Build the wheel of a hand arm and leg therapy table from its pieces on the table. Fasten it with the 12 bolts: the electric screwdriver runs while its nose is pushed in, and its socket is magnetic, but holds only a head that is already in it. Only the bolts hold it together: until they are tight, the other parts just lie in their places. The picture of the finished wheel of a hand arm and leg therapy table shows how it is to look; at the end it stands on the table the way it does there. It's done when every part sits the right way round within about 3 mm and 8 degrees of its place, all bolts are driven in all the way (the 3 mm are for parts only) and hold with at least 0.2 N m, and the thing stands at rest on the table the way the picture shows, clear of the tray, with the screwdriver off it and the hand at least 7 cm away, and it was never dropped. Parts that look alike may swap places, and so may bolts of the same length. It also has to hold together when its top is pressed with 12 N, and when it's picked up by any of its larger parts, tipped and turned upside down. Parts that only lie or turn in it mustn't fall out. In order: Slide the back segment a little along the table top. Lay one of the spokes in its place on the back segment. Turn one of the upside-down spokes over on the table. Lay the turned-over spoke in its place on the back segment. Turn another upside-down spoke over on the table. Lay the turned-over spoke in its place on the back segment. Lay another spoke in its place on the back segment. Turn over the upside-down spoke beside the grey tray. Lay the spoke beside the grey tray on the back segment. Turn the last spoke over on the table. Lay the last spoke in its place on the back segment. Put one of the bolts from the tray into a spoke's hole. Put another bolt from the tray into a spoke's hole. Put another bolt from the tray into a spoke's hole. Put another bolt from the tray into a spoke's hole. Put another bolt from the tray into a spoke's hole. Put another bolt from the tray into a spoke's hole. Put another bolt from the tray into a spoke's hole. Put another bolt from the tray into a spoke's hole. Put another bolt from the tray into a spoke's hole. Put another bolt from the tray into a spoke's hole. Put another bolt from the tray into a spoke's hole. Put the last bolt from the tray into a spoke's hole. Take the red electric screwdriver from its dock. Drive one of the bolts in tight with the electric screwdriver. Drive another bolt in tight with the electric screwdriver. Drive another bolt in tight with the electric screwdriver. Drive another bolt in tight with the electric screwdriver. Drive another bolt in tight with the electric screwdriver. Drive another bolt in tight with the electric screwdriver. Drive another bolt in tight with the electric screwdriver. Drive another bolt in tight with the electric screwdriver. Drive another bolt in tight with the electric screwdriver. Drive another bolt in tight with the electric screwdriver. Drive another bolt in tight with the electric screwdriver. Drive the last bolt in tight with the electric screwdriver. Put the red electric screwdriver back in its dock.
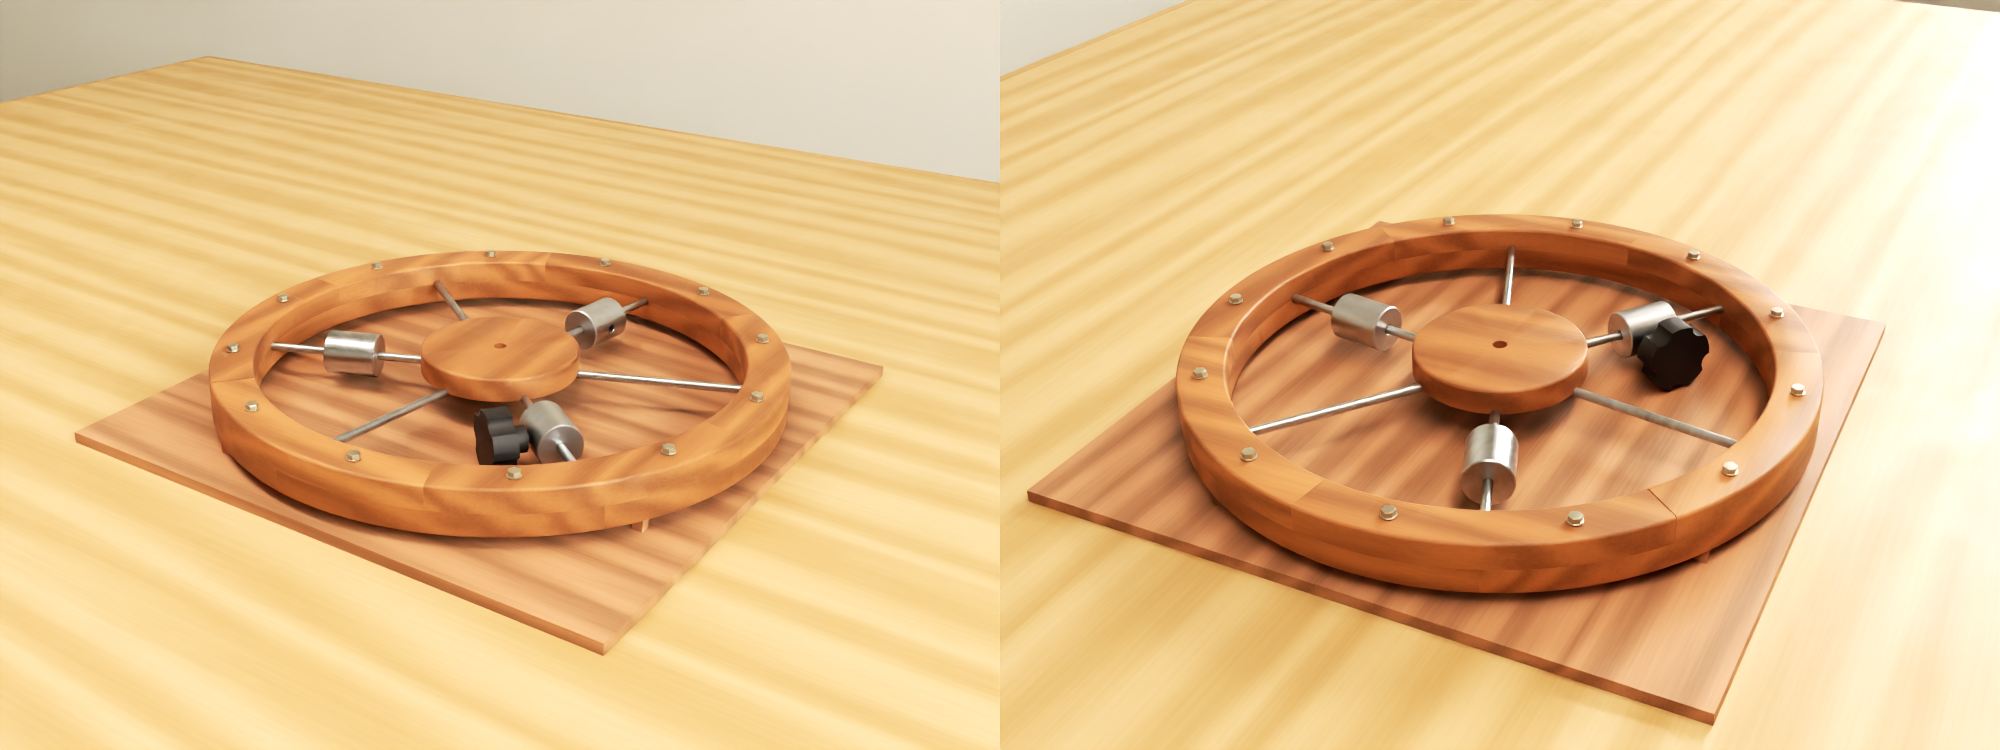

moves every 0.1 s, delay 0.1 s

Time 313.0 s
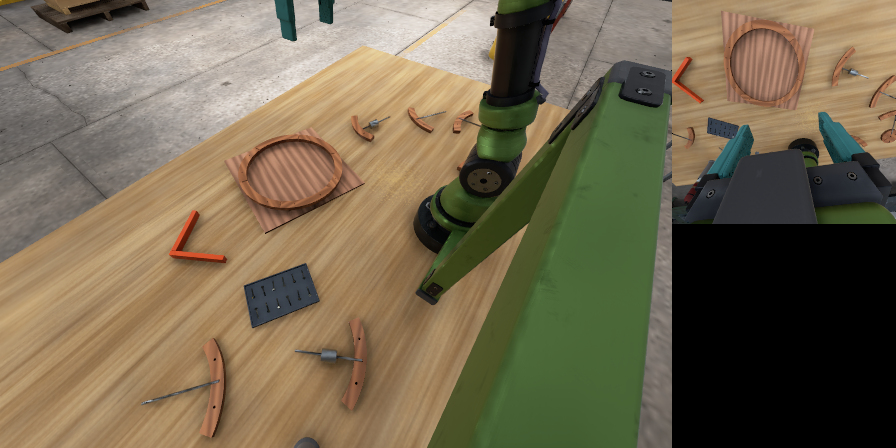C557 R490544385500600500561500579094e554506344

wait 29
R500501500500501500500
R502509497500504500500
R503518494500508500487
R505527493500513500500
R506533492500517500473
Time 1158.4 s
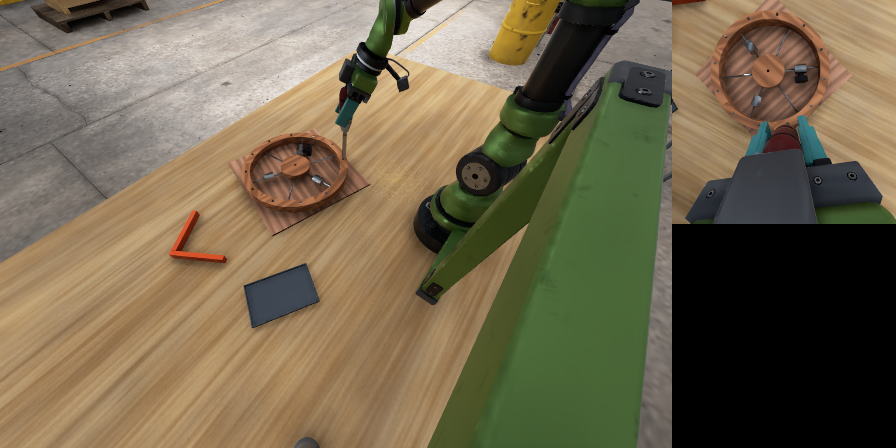C557 R505592386459591501500499600039e572502333

R499508499
R500508500
R500509500
R501508499500500499500
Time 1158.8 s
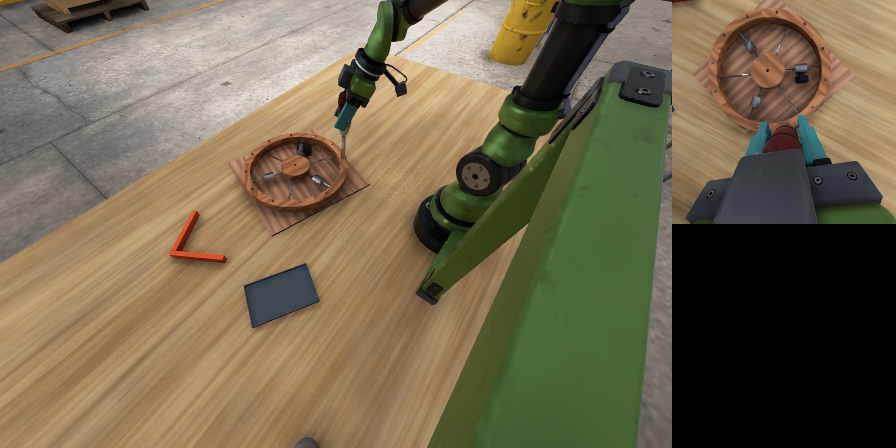C557 R505594386458591502500498600039e572502334

hold
hold
R500507501
hold
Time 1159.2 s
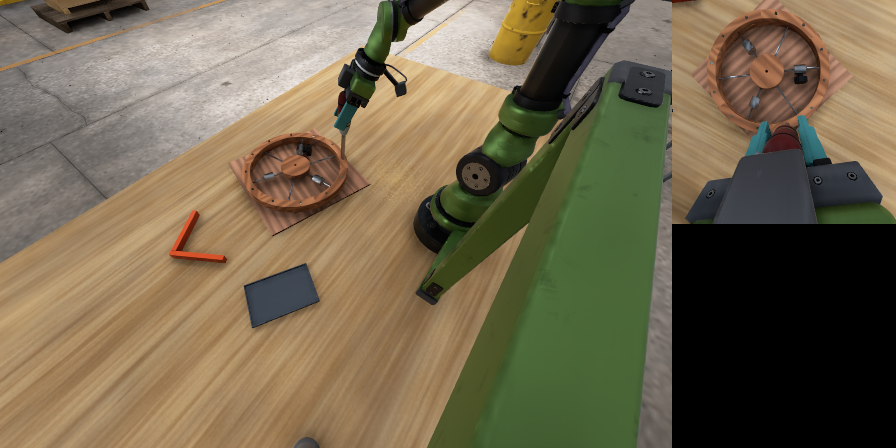C557 R505594386460591502500498600039e572502334

hold
hold
R502508498
hold
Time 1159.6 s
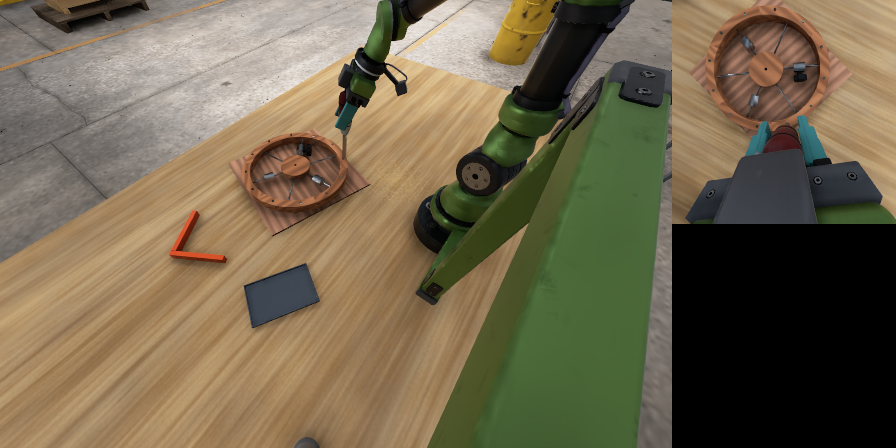C557 R505594386459591500499500600039e572502334

hold
hold
hold
hold
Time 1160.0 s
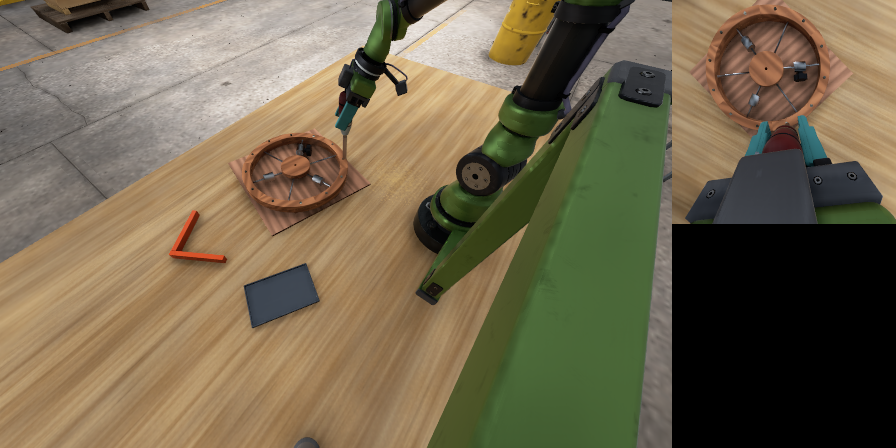C557 R505594386460591500499500600039e572502334

hold
hold
hold
hold
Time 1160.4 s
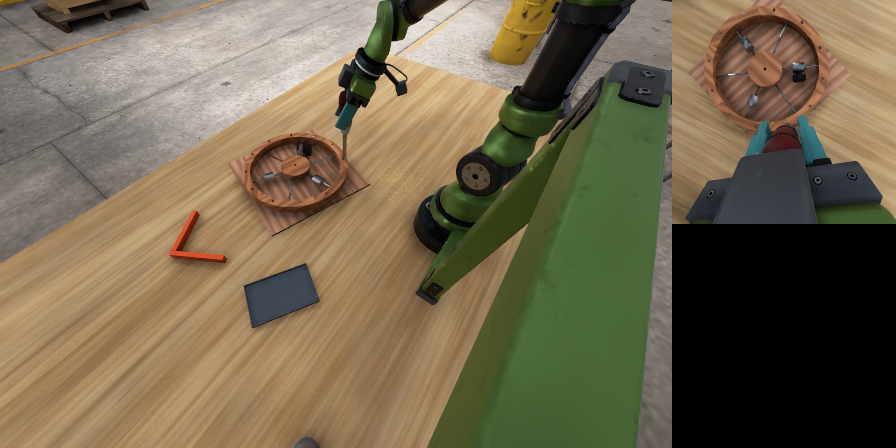C557 R505594386460592501500499600039e572502334

hold
hold
hold
hold
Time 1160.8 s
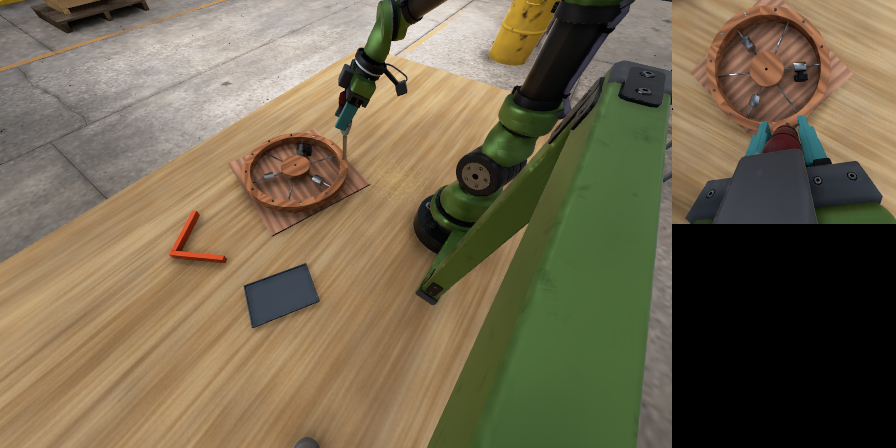C557 R504594386458591500499500600039e572502334

hold
hold
hold
hold
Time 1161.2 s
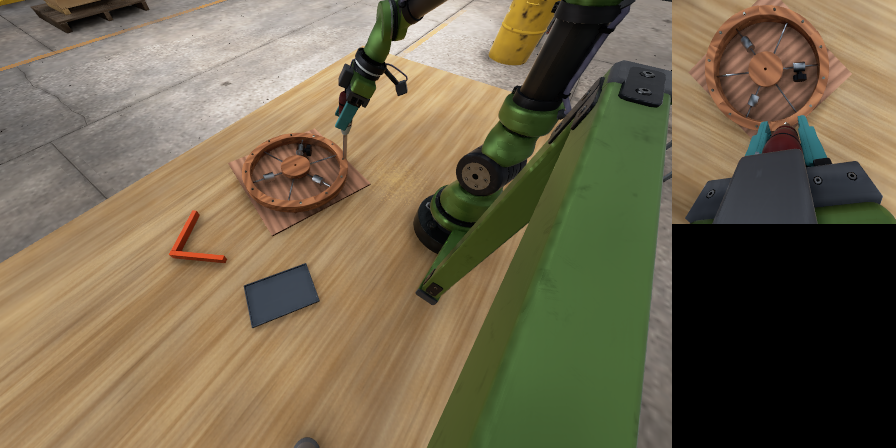C557 R505594386460592500500499600039e572502334

hold
hold
hold
hold
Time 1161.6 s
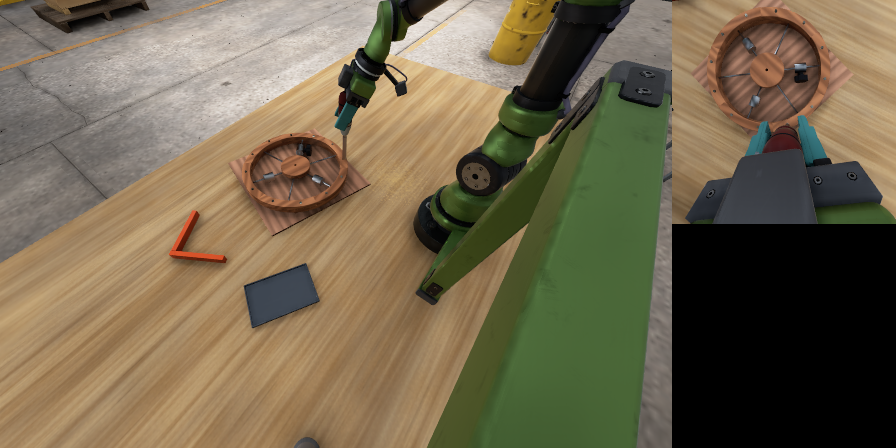C557 R504594386458591500499500600039e572502334

hold
hold
hold
R499507500
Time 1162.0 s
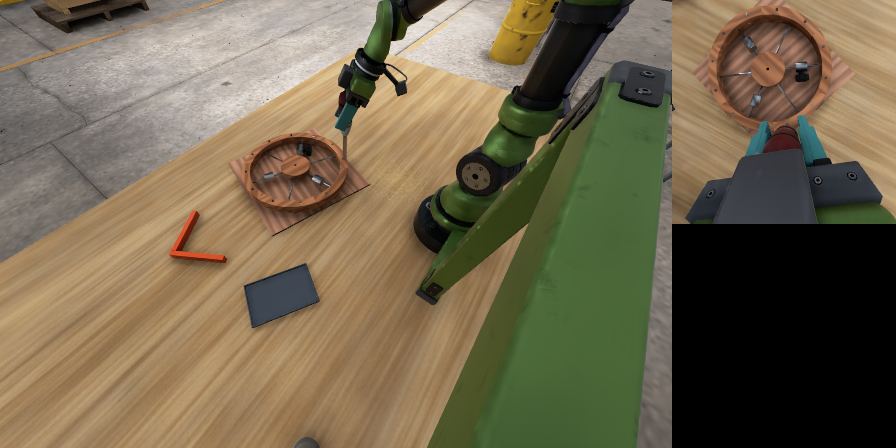C557 R504594386458591500499500600039e572502334

hold
hold
hold
R501503501
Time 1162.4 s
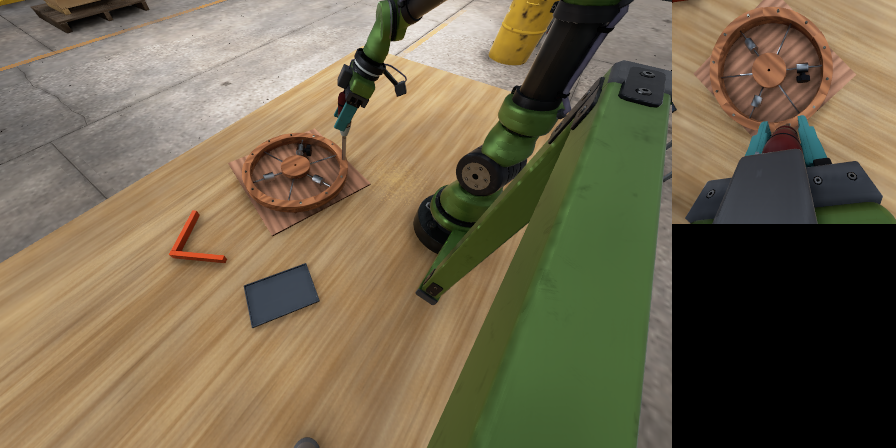C557 R504594386457591500499499600039e572502334

R503498499
R501494498
R501493500
R500493500
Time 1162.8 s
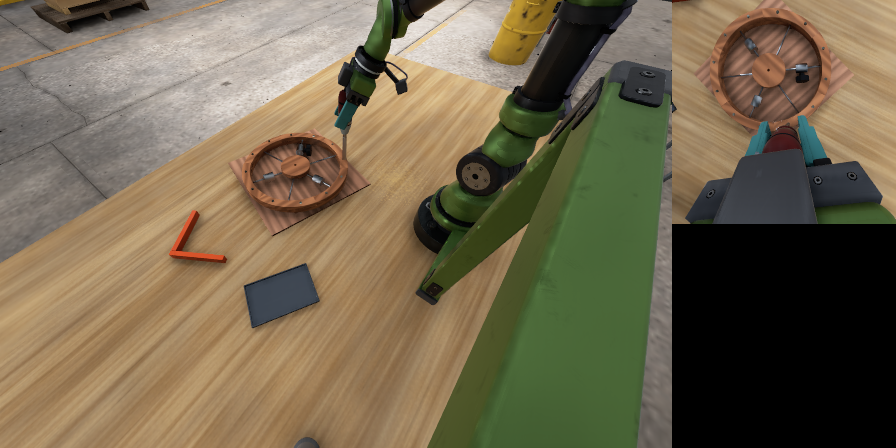C557 R505592386459591501500499600039e572502333

hold
hold
R500499500
hold
hold
hold
R500499500
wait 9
R500502501500500501500
R500506501500500502500
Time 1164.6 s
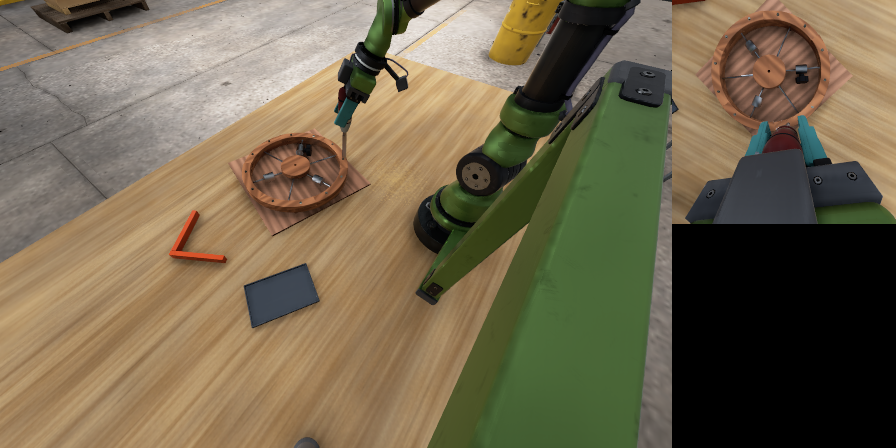C557 R505591386459591501499499600039e573502333

R500508501
R500508500
R500508500
R500508500
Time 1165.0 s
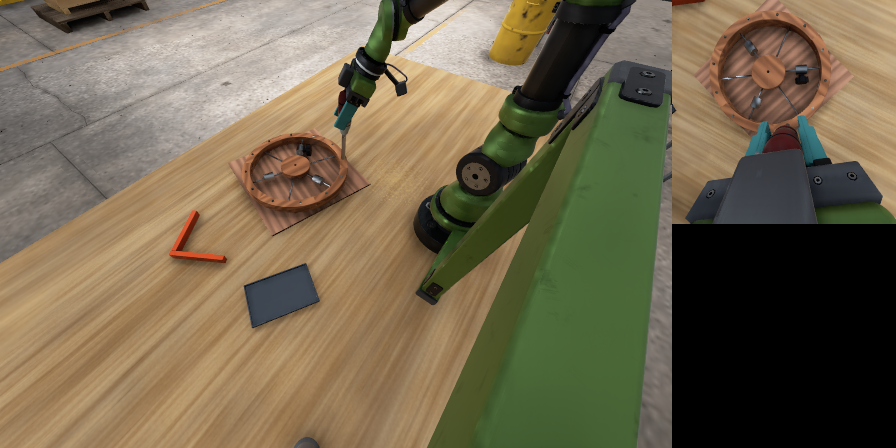C557 R504594386457590501500498600039e572502334

hold
R501505499
R501506499
R501507499
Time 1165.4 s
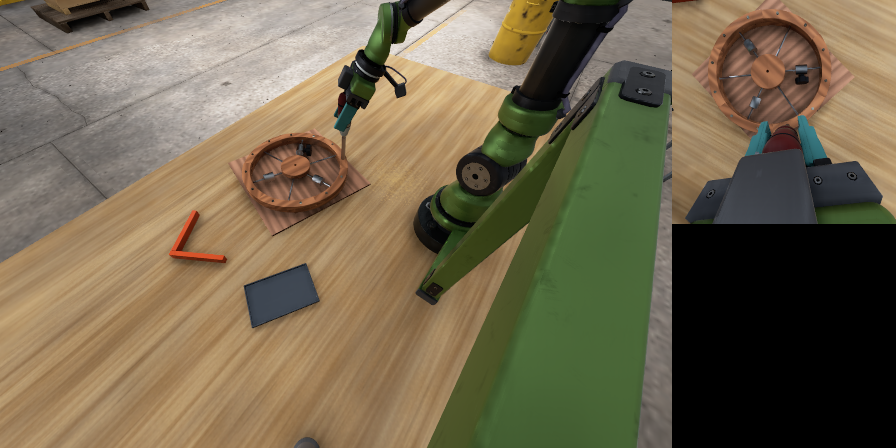C557 R504594386457590501500498600039e572502334

hold
R501508499
hold
hold
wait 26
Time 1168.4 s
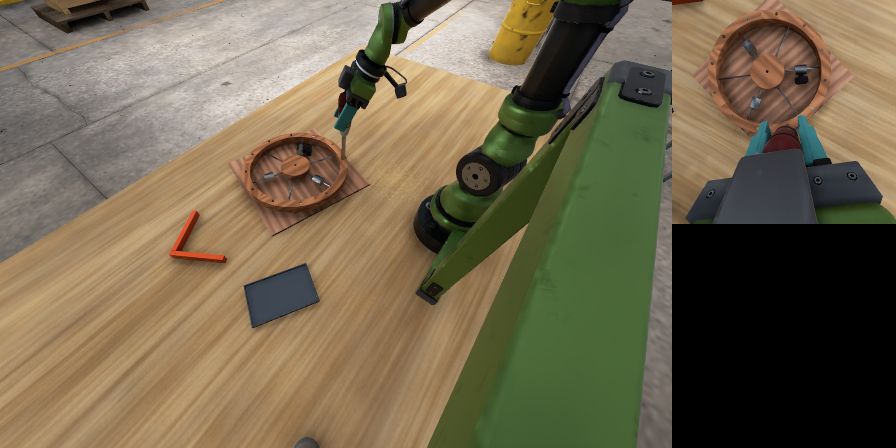C557 R505594386457590501500499600039e572502334

hold
hold
hold
hold
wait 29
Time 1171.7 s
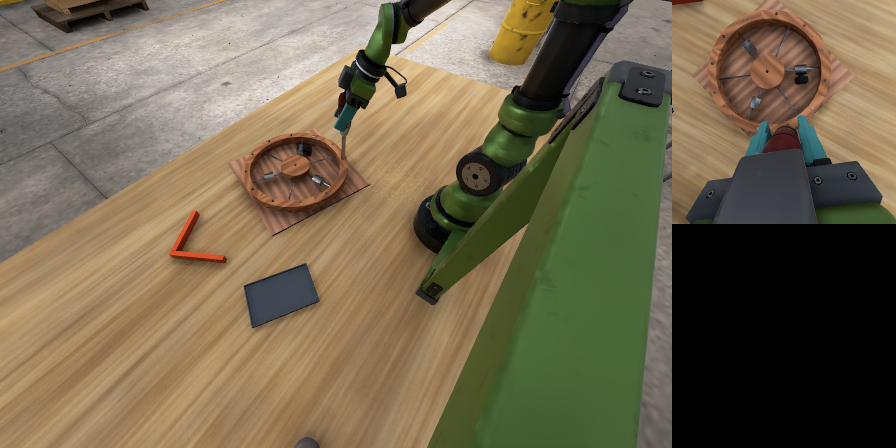C557 R505594386457590501500499600039e572502334

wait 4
R500507499
R500503499
R500497499
R500491499
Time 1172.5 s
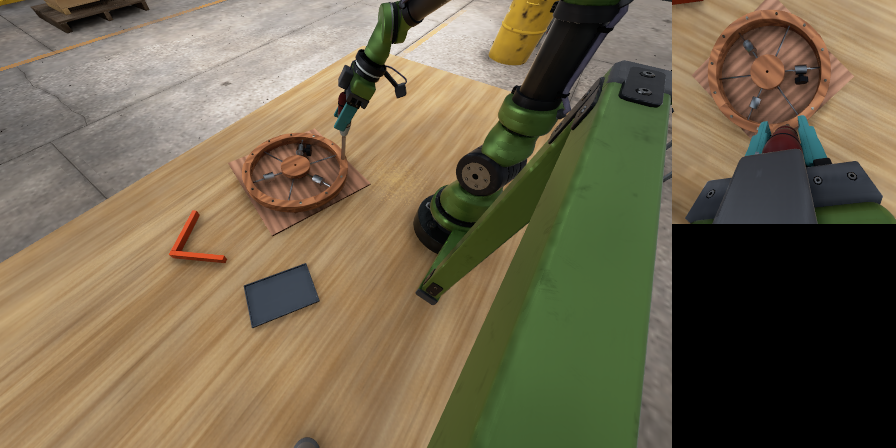C557 R504593386457590501500499600039e572502334

R500487500
R497483508500497500500
R494485519500493500500
R489493528500490500500
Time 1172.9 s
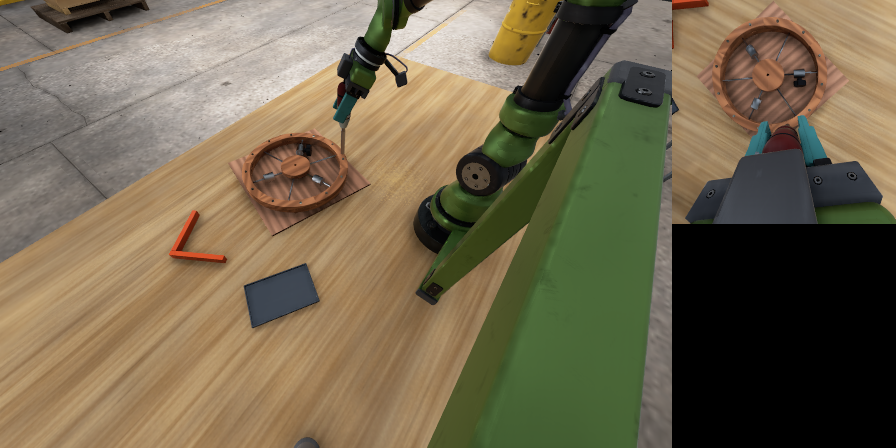C557 R503588390457590499494499600039e571502335

R486501532500488500500
R486506527500489500500e477507528
R490508518501493500500
R494506509501497500500
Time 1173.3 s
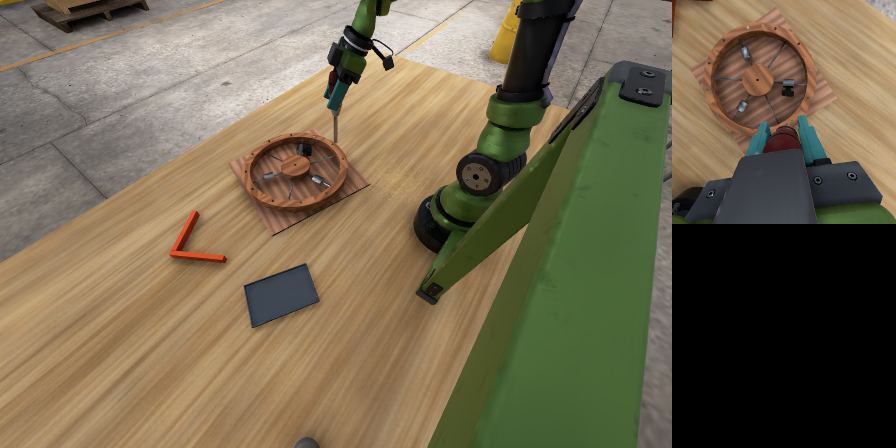C557 R497590401459591492479499598039e562505347

R498502504
hold
hold
hold
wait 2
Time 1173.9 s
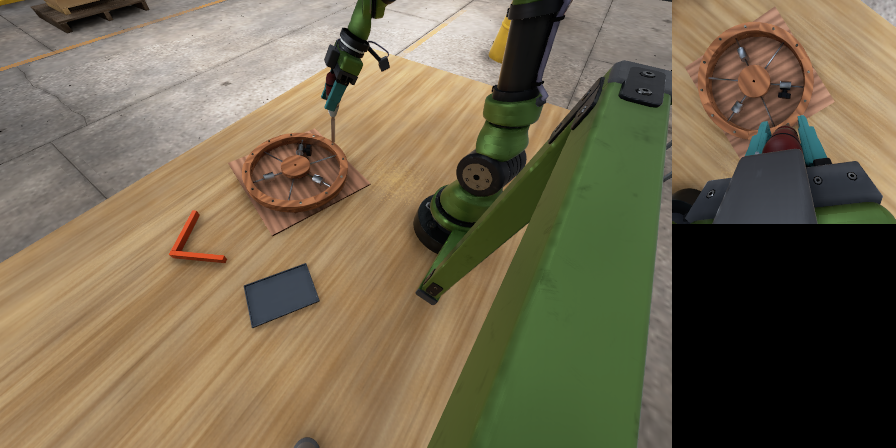C557 R497591402458591493479498598039e561505348

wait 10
R500501500
R500504500499499501500
R499507500
R499508500
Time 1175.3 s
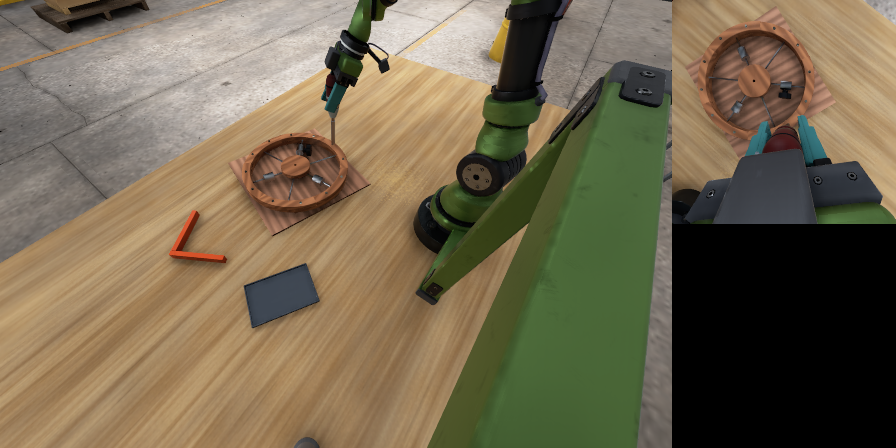C557 R497592402458590491478499598039e560505349

R500508500
R501509500
R501509500
hold
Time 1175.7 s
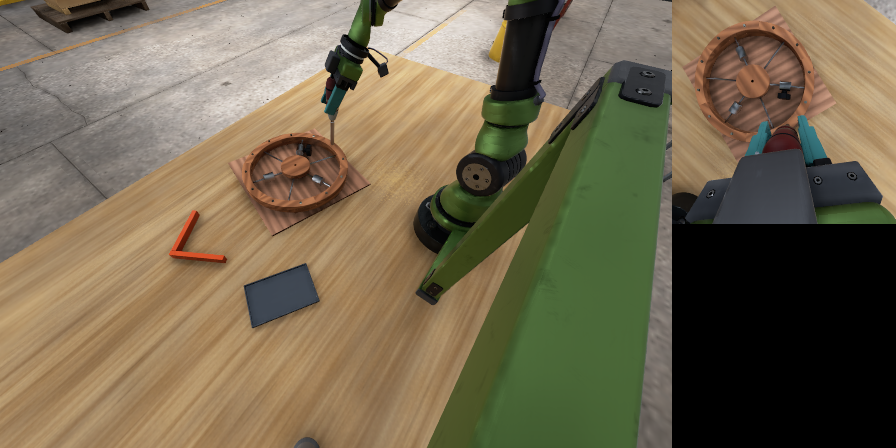C557 R497594403458590493478498598039e560506350

hold
hold
hold
hold
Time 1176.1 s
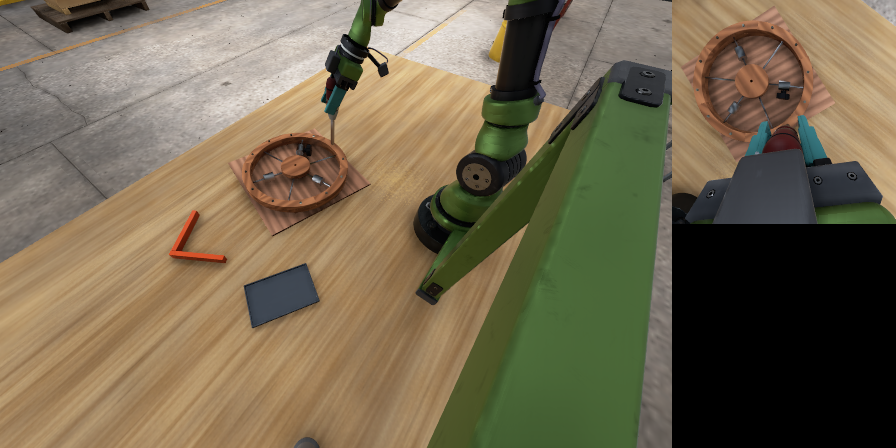C557 R497594402458591492478499598039e560506350

R498509497
hold
R500506499
hold
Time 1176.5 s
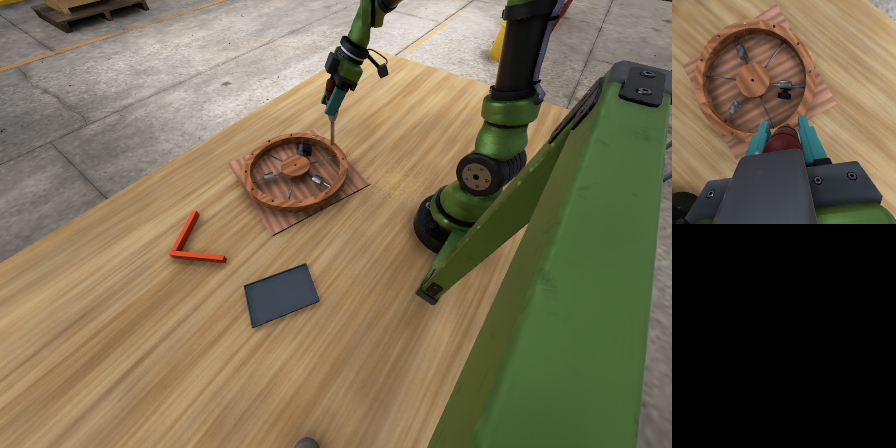C557 R497594402457590492478499598039e560506350

R501507499
R501508499
hold
hold
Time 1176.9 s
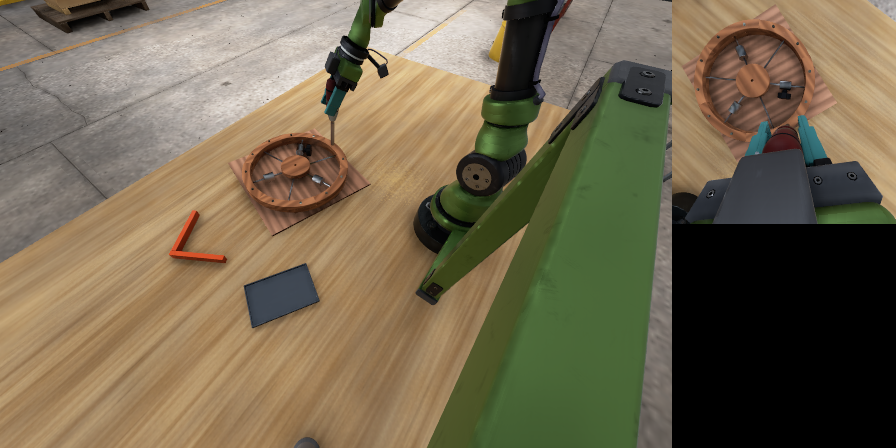C557 R497594402457590492478499598039e560506350

hold
hold
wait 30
R500507499
R501501498
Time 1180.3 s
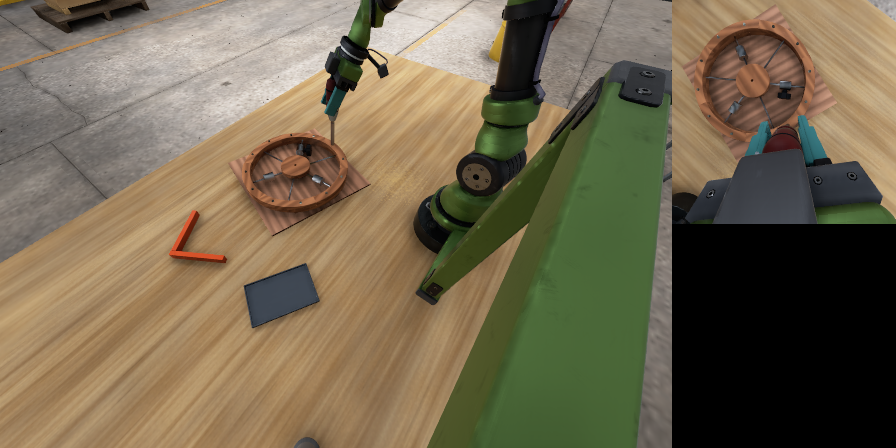C557 R497594402457590492478499598039e560506350

R501495498
R501490498
R497486499
R488482501499501499500
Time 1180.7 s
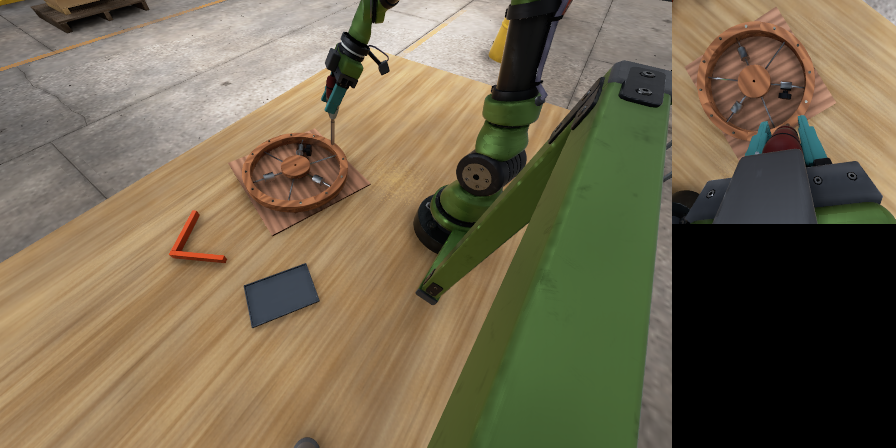C557 R496591402458590492478499598039e561505349

R478483502499502500500
R468486502
R461490501500501501500
R458492501e483509514
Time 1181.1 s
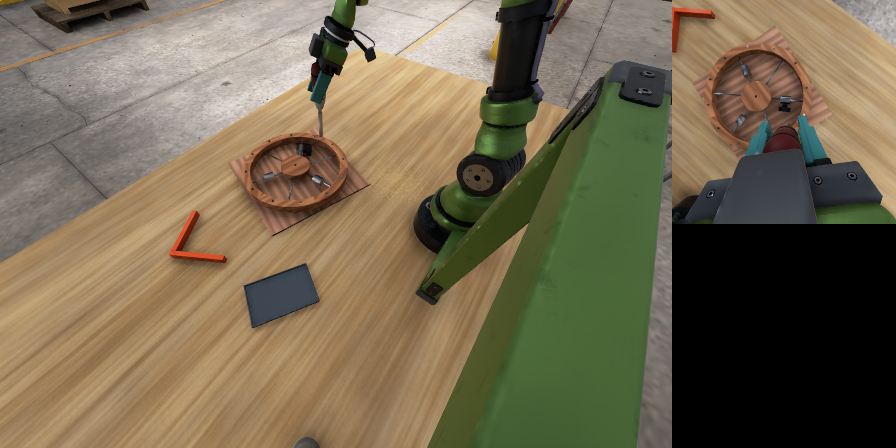C557 R483585402458590491480500598039e556507351

R458494501
R457496502
R456498503
R457499505501499500500
